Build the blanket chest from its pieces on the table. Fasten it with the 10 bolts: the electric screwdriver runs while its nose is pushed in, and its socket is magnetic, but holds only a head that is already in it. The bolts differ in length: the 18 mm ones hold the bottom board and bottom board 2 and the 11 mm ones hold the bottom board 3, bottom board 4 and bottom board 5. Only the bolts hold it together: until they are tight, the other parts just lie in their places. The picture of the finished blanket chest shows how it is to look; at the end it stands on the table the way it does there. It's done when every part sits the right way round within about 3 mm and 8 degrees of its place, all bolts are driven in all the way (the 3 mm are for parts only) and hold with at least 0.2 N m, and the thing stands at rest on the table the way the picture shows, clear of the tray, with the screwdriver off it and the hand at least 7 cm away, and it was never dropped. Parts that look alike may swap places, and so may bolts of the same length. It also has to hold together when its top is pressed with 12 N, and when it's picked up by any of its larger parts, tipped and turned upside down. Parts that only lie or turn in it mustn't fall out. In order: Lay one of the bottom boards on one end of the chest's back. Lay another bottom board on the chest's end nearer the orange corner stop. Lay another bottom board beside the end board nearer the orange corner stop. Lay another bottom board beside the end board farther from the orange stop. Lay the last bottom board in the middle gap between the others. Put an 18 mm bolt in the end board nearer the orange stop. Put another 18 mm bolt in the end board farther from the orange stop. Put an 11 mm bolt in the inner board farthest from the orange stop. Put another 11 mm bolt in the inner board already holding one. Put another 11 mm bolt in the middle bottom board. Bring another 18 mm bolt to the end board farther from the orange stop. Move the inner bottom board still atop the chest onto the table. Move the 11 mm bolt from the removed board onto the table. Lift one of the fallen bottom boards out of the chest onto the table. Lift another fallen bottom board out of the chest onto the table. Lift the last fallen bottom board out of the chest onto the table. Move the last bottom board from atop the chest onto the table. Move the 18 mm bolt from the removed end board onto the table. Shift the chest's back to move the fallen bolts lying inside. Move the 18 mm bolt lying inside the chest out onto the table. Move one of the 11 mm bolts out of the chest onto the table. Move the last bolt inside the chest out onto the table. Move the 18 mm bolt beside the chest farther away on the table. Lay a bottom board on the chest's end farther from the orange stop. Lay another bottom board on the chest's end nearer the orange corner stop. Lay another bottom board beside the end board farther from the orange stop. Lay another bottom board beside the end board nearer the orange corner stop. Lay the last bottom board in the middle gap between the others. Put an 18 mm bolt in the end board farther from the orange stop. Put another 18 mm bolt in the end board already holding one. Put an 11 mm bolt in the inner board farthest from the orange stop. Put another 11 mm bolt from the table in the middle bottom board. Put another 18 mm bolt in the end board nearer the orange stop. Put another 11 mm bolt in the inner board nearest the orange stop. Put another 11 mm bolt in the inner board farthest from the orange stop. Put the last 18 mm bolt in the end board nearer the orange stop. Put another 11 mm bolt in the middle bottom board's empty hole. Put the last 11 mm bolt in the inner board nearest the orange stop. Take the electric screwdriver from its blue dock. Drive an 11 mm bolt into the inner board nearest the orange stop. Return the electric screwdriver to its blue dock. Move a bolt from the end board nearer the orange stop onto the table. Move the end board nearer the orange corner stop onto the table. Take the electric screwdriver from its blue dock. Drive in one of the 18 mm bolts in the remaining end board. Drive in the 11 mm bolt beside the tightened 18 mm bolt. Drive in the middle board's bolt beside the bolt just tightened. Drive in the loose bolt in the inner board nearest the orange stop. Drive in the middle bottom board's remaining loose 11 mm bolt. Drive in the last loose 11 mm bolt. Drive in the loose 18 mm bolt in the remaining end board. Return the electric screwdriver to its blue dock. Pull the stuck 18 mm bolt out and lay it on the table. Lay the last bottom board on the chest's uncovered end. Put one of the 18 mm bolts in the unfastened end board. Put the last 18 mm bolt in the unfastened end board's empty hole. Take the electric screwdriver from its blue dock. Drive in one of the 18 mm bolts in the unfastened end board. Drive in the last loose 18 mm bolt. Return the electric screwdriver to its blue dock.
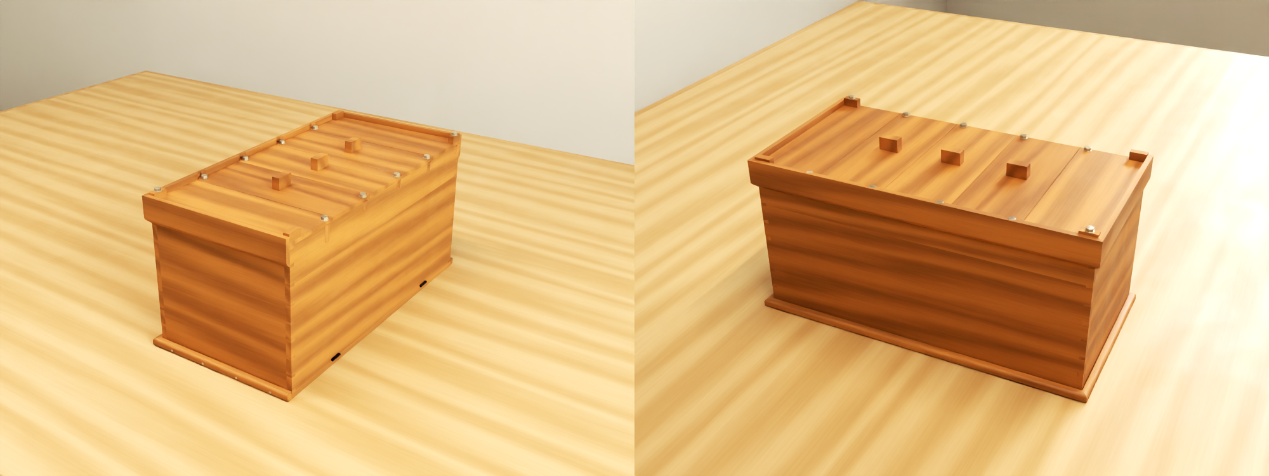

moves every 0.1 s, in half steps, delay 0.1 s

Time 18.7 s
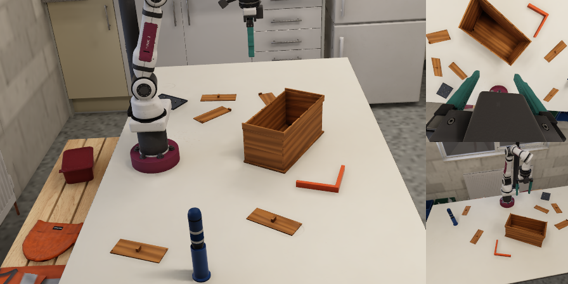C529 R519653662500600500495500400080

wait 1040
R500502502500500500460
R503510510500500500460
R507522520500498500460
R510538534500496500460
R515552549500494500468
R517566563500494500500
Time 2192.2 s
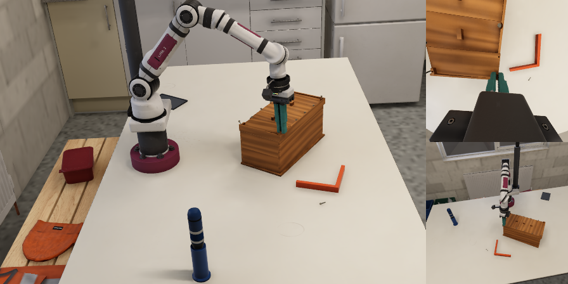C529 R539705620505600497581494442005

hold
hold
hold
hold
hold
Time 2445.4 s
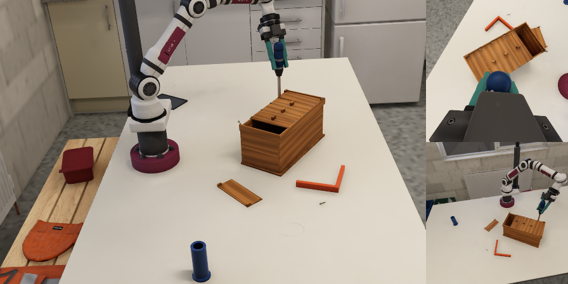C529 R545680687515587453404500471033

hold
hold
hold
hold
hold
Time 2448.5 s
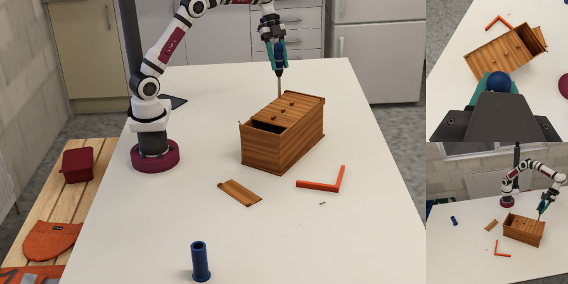C529 R545680687515587453404500470033

hold
R500502500498498500500
R500496500498494500500
R500490500500492500500
R500486498
R500484498
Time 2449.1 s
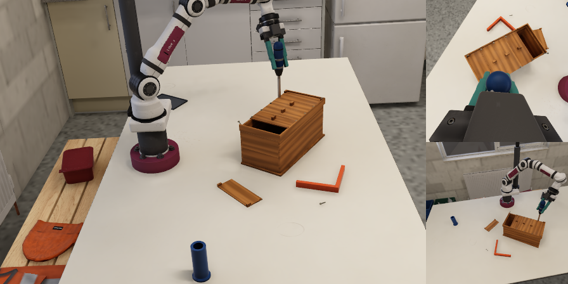C529 R545679687517587453406500467033

R500490500
hold
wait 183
R498498500
R498494496500500502500
R495486490502500504500
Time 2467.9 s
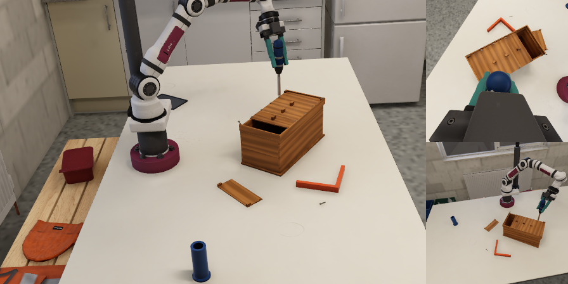C529 R545677687517587453406500467033

R491476474504496506500
R482468457507494510500
R471466440509492512500
R462464424511490513500
R459472410511490513500
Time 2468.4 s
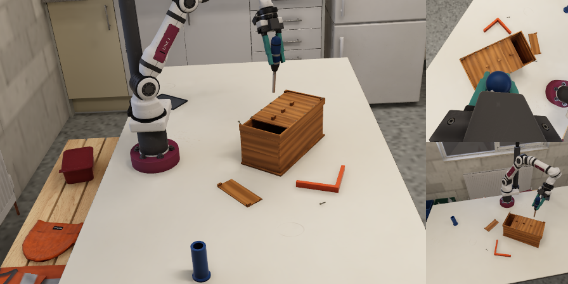C529 R541670676513590459408496462033

R461482402511490511500
R460486400511490509500
R461486402508492508500
R461490402506492506500
R462498400506490504500
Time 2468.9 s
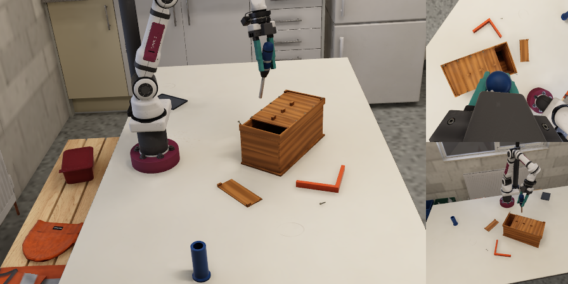C529 R530666651509595470412493453033

R462502400506490504500
R463504402506492502500
R464506400506492502500
R464508396504492500500
R462508396504492500500
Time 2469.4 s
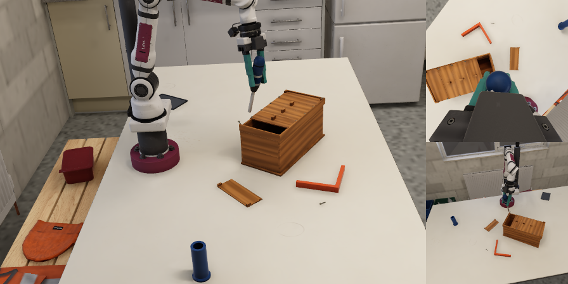C529 R521667625510597478417496445033

R458510398504490498500
R458508398502490498500
R462508398500492498500
R462510398502492498500
R460512400502492496500
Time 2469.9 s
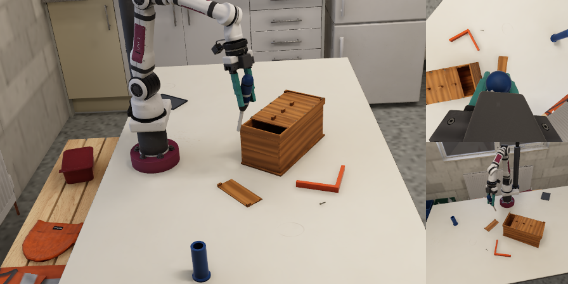C529 R511670599514597483422501438033

R462512398500492496500
R466512396498492496500
R466514394498492496500
R464516394498492494500
R462518394498492494500
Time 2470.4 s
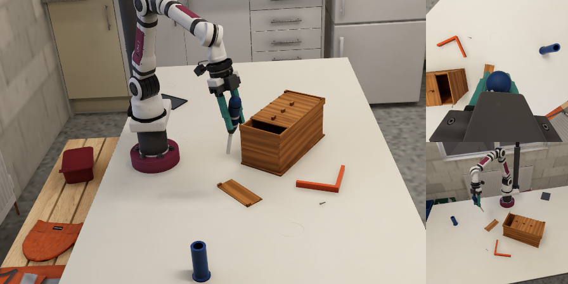C529 R502674572520597486427505432033

R460520392496490494500
R458518392494490492500
R458514394494492492500
R460514394492492492500
R462514396492490492500
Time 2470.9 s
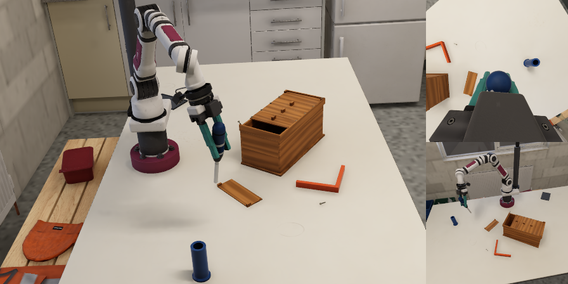C529 R492678545528595485434508426033

R464514396489490491500
R466514398487490491500
R468512398483490491500
R469512402481490491500
R471514415481492491500
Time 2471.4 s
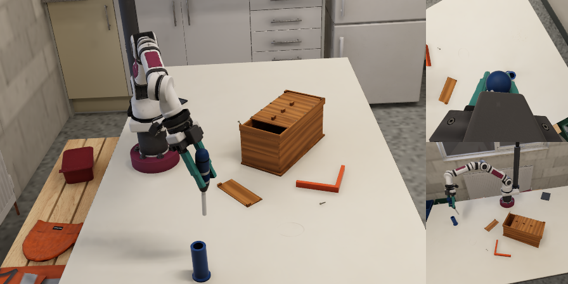C529 R483682519536591480442505419033

R476516433484494493500
R484516457490496495500
R491514478494498498500
R498508492
R500502498498500500500
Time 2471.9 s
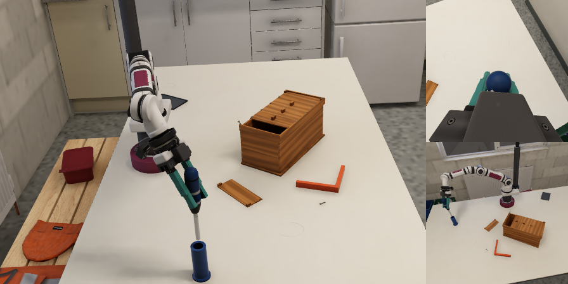C529 R478686506541587473446500416033

hold
hold
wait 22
R498502500
R498508500
R498516502
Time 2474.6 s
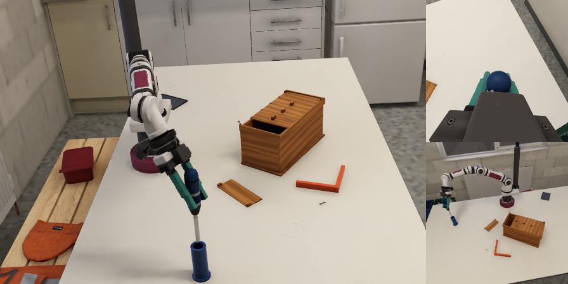C529 R478687506542587473446499416033

R498526504
R500538502
R500550502
R500562504
R500568504
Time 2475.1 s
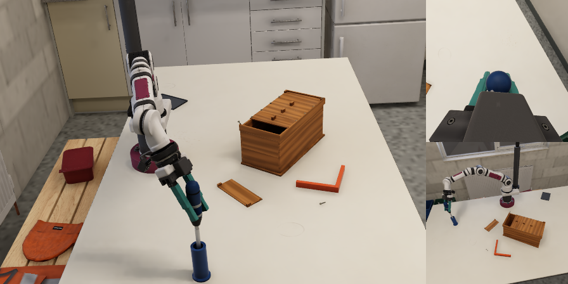C529 R478697506542587473446499416033

R500564502
R498554500
R498542500
R498530500
R498518500
